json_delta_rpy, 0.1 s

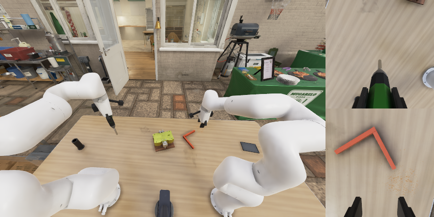R 505 -270 171, 0 0 -100, 100 6 -1, 50. L 385 364 323, 1 1 -100, -85 -52 -1, 32. Camera -76 4 816, 75 4 -66, 5 -100 0

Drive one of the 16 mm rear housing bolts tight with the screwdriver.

{"left": {"position": {"x": 0.8, "y": -23.0, "z": 0.1}, "rotation": {"roll": -0.2, "pitch": 0.0, "yaw": -4.0}, "grip": 0.24}}
